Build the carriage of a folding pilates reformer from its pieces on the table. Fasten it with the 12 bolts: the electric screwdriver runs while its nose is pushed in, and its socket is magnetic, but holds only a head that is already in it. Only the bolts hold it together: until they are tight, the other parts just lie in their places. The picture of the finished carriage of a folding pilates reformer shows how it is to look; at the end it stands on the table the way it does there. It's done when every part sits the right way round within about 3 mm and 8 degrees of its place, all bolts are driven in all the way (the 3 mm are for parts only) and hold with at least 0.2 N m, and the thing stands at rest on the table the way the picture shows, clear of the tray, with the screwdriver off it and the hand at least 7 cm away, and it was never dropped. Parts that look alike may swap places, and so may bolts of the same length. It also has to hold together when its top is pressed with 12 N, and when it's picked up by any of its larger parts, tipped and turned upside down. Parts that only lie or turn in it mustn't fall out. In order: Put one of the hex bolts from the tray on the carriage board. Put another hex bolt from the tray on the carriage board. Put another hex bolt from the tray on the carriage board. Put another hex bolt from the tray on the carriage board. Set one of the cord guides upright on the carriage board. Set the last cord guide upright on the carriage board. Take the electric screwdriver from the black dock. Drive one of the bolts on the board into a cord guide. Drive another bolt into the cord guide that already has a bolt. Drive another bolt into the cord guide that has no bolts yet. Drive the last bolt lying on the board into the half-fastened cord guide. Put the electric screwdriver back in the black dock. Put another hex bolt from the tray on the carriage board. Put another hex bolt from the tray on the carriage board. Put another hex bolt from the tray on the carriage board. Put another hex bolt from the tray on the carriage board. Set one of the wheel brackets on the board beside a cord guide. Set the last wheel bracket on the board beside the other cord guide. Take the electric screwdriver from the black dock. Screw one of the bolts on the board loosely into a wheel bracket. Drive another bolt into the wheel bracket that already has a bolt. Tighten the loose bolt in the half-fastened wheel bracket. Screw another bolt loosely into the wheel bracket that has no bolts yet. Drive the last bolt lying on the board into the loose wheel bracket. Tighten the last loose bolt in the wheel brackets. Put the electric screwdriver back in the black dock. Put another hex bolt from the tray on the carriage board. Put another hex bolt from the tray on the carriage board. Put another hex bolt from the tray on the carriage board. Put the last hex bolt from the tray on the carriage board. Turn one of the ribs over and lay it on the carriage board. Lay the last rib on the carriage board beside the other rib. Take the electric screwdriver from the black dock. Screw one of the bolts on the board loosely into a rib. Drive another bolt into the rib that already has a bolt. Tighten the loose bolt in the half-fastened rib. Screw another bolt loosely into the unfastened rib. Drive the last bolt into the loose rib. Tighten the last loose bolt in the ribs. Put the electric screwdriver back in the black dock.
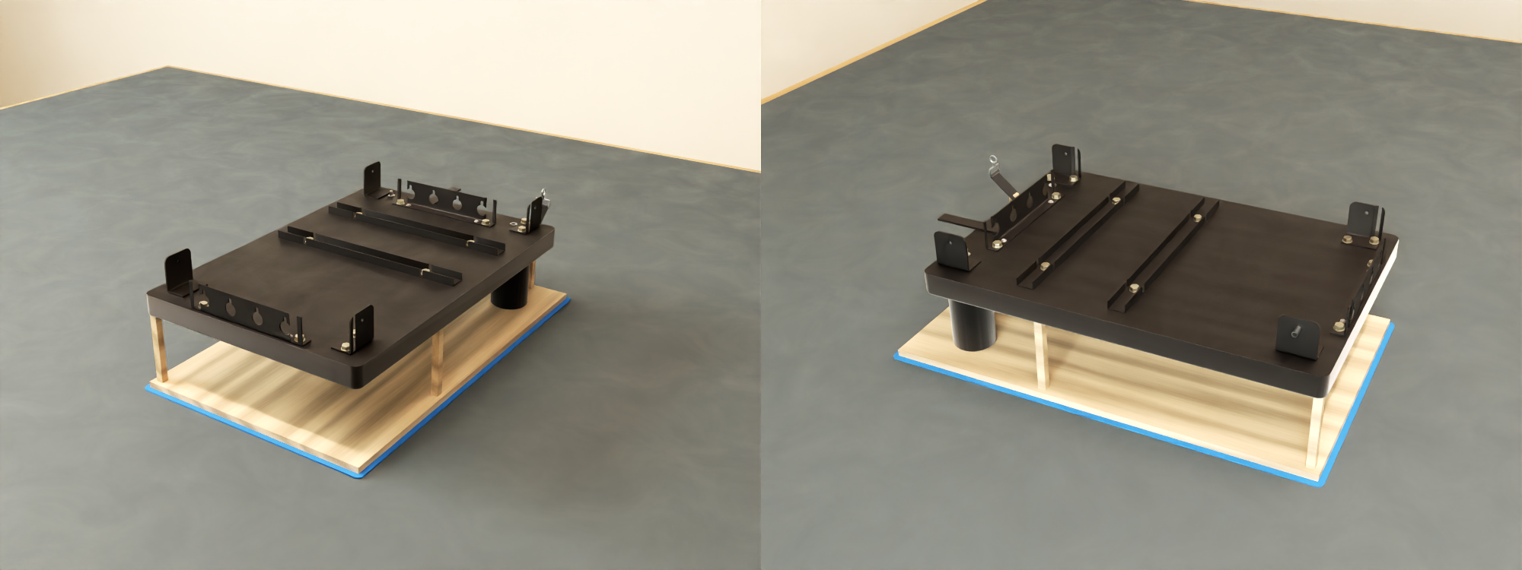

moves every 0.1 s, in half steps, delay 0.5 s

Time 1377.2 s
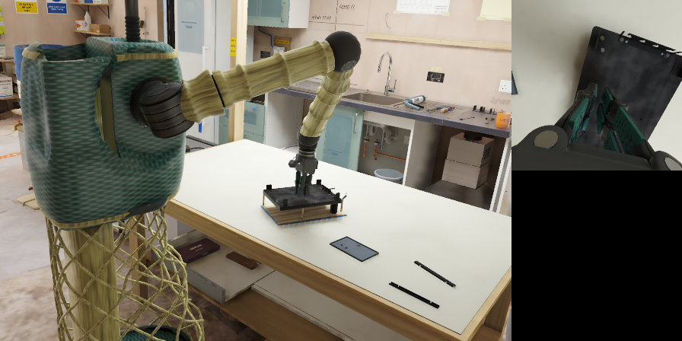C520 R550668666497600499463500593012e560525582

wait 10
R500498500
R500496500
R500494500
R500492500
R502490496
R506492490500502502500
R516498476498506504500
R529506460498510508500
R543512445496514510500
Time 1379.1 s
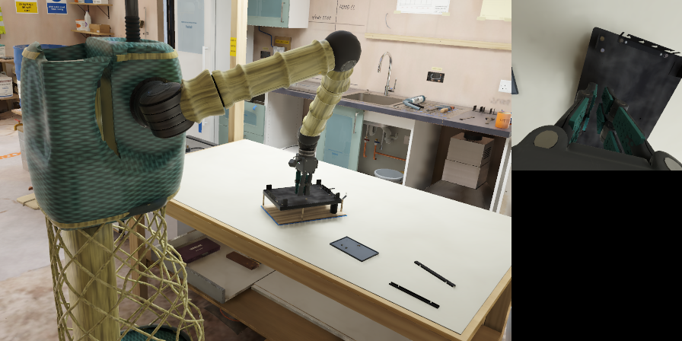C520 R551667666497600499463500593012e560524582

R555518435496518512500
R557520431496518514500
R555520429496518514500
R557520429496518514500
R559520429498518514500
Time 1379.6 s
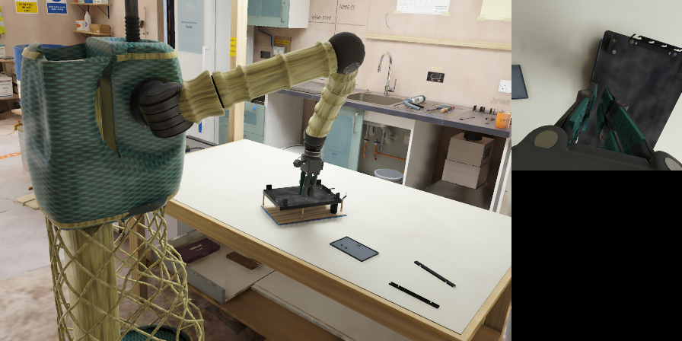C520 R557667657492600498470500595012e563527571

R555520431498518514500
R555520431498518516500
R555520431498518516500
R555522431498520516500
R553524433500518516500
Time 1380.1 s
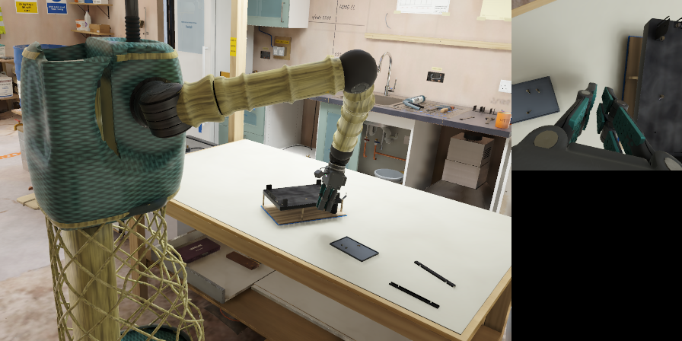C520 R573673637478597498487499599012e567537550

R549526437500516516500
R541524447500514512500
R530520464500510508500
R516516482500504504500
R506510494500502502500
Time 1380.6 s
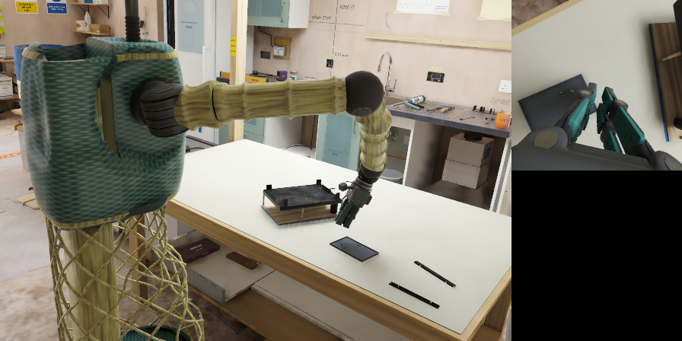C520 R588679618462593502505499600012e568549534

hold
hold
hold
hold
hold
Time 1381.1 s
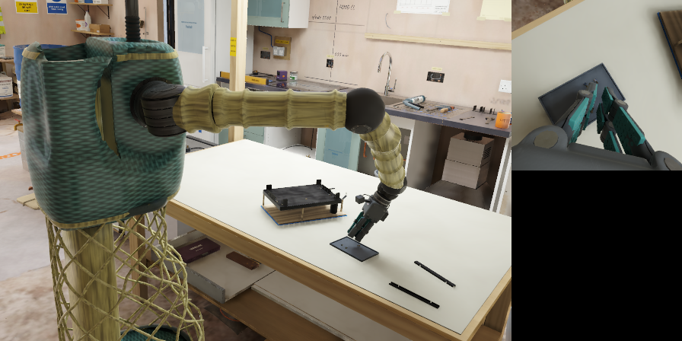C520 R595685609455589506513500599012e568557529

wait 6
R500502500500500504500
R502506500500502508500
R506510502502504514500
R506512502502504520500
R506514502502504518500
